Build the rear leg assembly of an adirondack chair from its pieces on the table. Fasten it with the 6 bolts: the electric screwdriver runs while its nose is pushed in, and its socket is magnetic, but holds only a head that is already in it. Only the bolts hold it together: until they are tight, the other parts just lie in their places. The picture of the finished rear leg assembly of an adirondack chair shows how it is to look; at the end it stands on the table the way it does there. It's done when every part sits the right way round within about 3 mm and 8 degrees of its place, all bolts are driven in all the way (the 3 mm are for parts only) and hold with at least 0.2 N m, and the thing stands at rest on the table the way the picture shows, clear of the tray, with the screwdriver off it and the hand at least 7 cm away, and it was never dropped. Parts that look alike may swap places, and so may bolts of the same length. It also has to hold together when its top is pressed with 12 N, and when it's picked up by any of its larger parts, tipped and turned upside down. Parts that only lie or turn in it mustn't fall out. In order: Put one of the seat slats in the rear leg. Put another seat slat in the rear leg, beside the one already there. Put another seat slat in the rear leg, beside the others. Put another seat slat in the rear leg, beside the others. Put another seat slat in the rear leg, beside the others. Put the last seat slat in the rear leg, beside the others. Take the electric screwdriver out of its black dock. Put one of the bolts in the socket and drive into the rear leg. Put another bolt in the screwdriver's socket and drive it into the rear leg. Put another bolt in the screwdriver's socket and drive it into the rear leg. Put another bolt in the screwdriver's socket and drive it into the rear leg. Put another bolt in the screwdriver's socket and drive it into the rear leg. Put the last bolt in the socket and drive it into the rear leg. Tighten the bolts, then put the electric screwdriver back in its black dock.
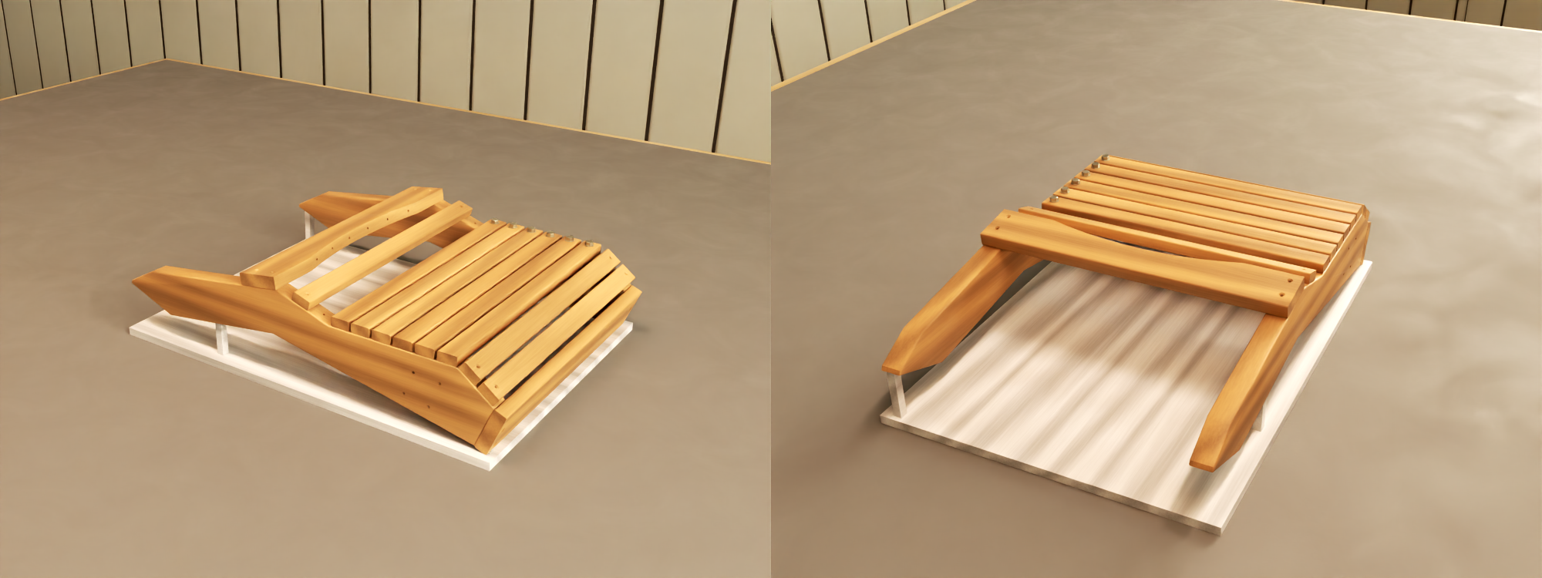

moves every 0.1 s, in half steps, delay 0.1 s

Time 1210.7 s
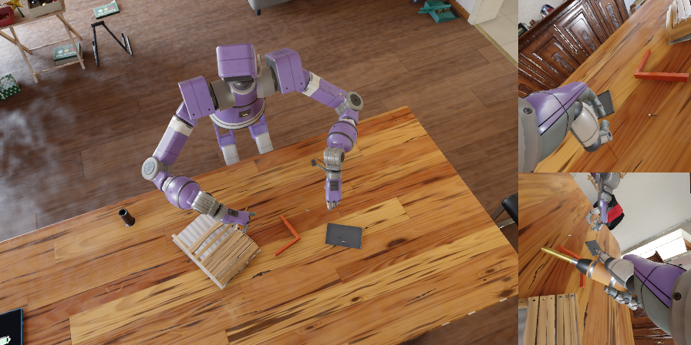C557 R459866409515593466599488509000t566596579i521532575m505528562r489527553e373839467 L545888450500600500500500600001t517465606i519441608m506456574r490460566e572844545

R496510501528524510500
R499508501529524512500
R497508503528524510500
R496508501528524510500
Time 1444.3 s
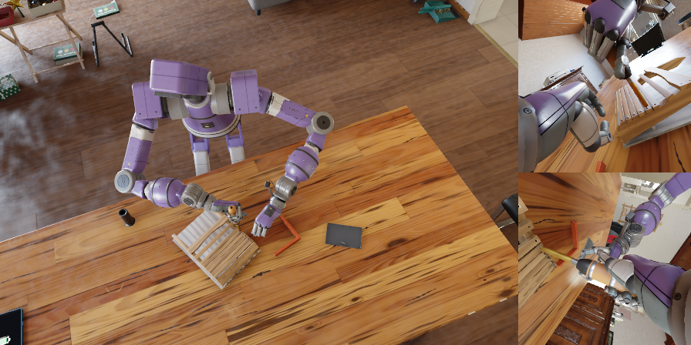C557 R456857410546537419586504551000t566596578i521531575m505528562r489527553e344844458 L472881415474589463551545573003t517466606i519440608m506456574r490460566e537831509

hold
hold
hold
hold
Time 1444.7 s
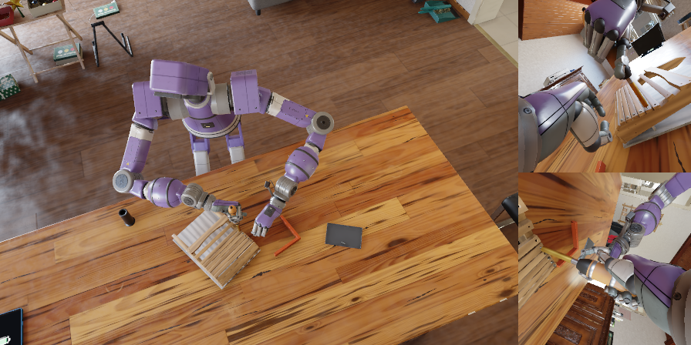C557 R456857410546537419586504551000t566596578i521531575m505528562r489527553e344843457 L472881415474589463551545573003t517466606i519440608m506456574r490460566e537831509

hold
hold
hold
hold
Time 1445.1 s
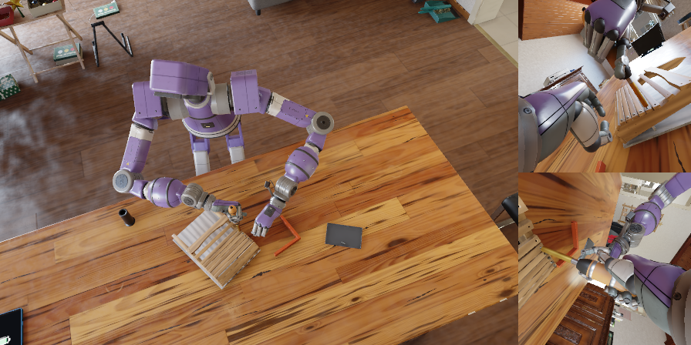C557 R456857410546537419586504551000t566596578i521531575m505528562r489527553e344843457 L472881415474589463551545573003t517466606i519440608m506456574r490460566e537831509

hold
hold
hold
hold
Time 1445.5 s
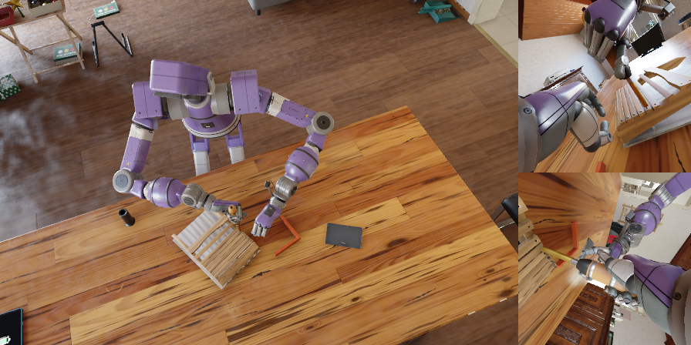C557 R456857410546537419586504551000t566596578i521531575m505528562r489527553e344843457 L472881415474589463551545573003t517466606i519440608m506456574r490460566e537831509

hold
hold
hold
hold
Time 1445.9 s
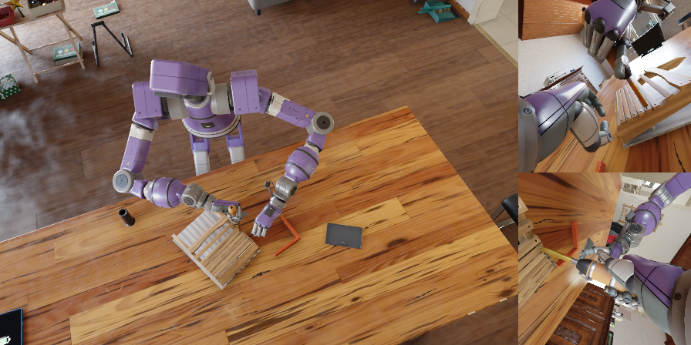C557 R456857410546537419586504551000t566596578i521531575m505528562r489527553e344843457 L472881415474589463551545573003t517466606i519440608m506456574r490460566e537831509

hold
hold
hold
hold
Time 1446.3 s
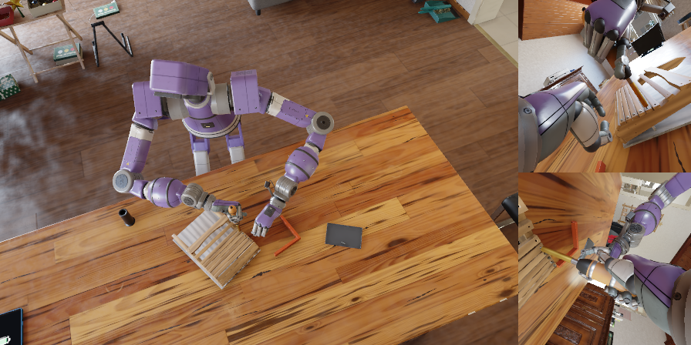C557 R456857410546537419586504551000t566596578i521531575m505528562r489527553e344843457 L472881415474589463551545573003t517466606i519440608m506456574r490460566e537831509

hold
hold
hold
hold
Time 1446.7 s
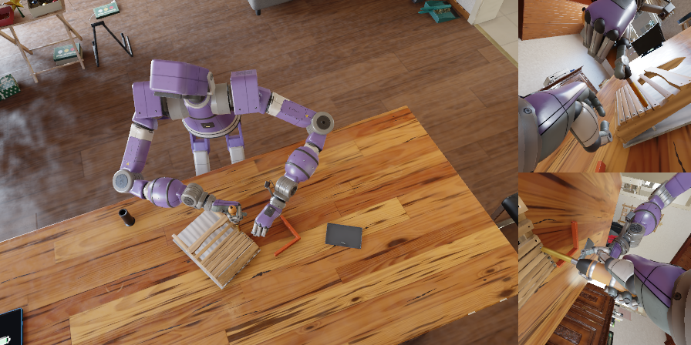C557 R456857410546537419586504551000t566596578i521531575m505528562r489527553e344843457 L472881415474589463551545573003t517466606i519440608m506456574r490460566e537831509

hold
hold
hold
hold
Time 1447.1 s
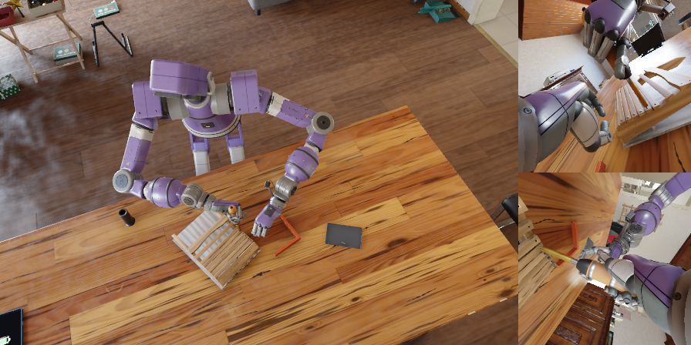C557 R456857410546537419586504551000t566596578i521531575m505528562r489527553e344843457 L472881415474589463551545573003t517466606i519440608m506456574r490460566e537831509

hold
hold
hold
hold
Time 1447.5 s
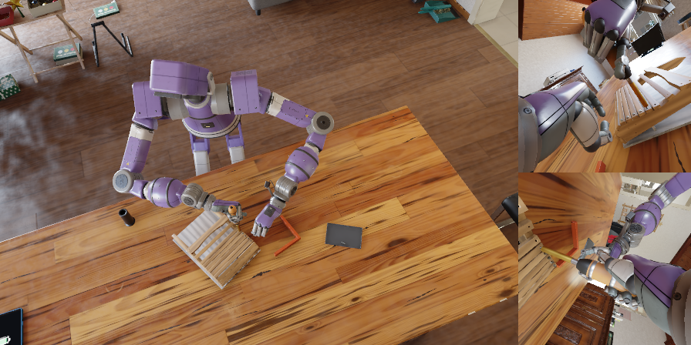C557 R456857410546537419586504551000t566596578i521531575m505528562r489527553e344843457 L472881415474589463551545573003t517466606i519440608m506456574r490460566e537831509

hold
hold
hold
hold
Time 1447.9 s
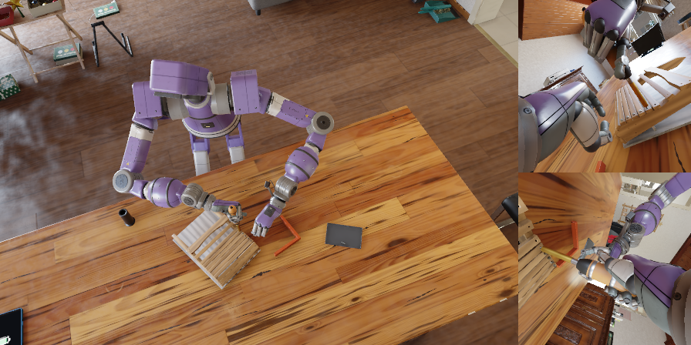C557 R456857410546537419586504551000t566596578i521531575m505528562r489527553e344843457 L472881415474589463551545573003t517466606i519440608m506456574r490460566e537831509

hold
hold
hold
hold
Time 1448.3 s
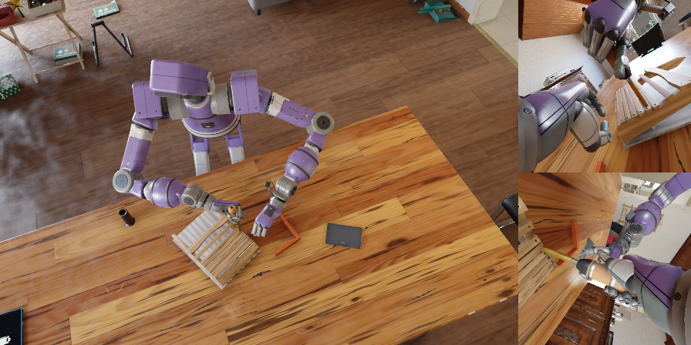C557 R456857410546537419586504551000t566596578i521531575m505528562r489527553e344843457 L472881415474589463551545573003t517466606i519440608m506456574r490460566e537831509

hold
hold
hold
hold
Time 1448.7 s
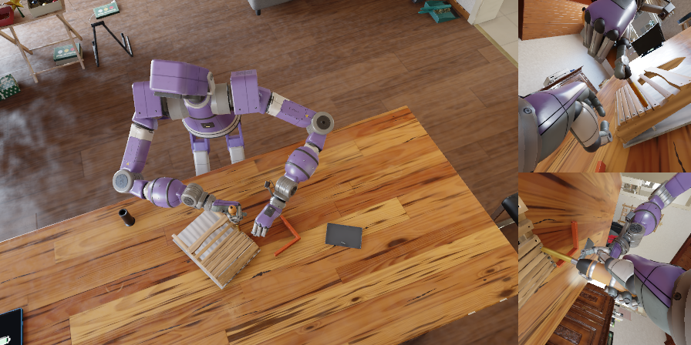C557 R456857410546537419586504551000t566596578i521531575m505528562r489527553e344843457 L472881415474589463551545573003t517466606i519440608m506456574r490460566e537831509

hold
hold
hold
hold
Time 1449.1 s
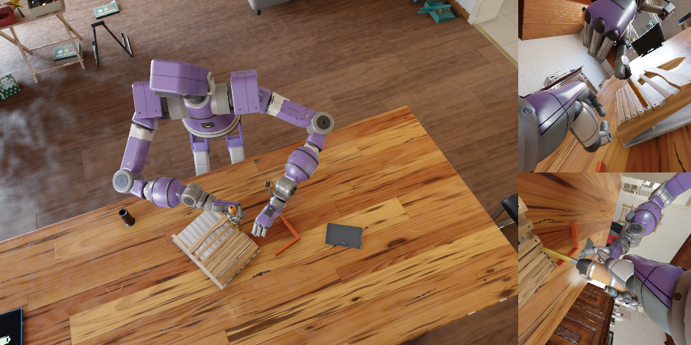C557 R456857410546537419586504551000t566596578i521531575m505528562r489527553e344843457 L472881415474589463551545573003t517466606i519440608m506456574r490460566e537831509

hold
hold
hold
hold
